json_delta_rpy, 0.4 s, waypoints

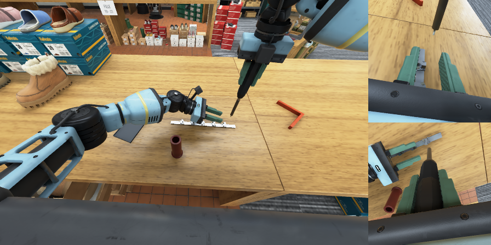R 558 -179 1021, -2 1 -100, -17 -99 0, 27. L 563 -131 836, -10 -95 -29, -99 10 1, 30. Base. Camera 203 4 1258, 60 3 -80, 5 -100 0

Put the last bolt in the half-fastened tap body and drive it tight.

{"right": {"position": {"x": 0.5, "y": -0.6, "z": -23.5}, "rotation": {"roll": 0.1, "pitch": 0.0, "yaw": 0.0}, "grip": 0.00}, "left": {"position": {"x": 2.2, "y": 14.6, "z": -35.6}, "rotation": {"roll": 21.5, "pitch": -2.8, "yaw": 3.5}}, "base": {"forward": 0.0, "left": -0.2, "turn_left": 0.0}}
